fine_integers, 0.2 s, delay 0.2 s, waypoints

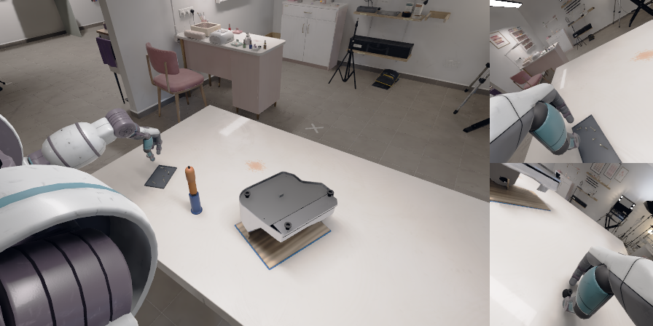R 396 -598 28, 0 0 -100, 99 10 0, 14, tips 21 34 153, 23 83 155, 8 54 93. L 591 468 135, 0 0 -100, -94 -34 0, 13, tips 21 -35 153, 23 -82 155, 8 -54 92. Base. Camera 16 -441 884, 63 46 -63, 58 -81 -1
39582,-59804,2814,21064,23297,72,1413,2113,3384,15311,2282,8269,15471,829,5405,9273,59088,46846,13475,-25698,18029,-27,1275,2117,-3472,15339,2336,-8160,15480,809,-5414,9230,0,0,0

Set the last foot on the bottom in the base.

39573,-59899,2707,20949,23361,51,678,2113,3884,15311,2282,7769,15471,797,5477,9280,59092,46860,13473,-25697,18029,-32,1283,2121,-3413,15341,2308,-8223,15466,800,-5423,9251,0,40,-4
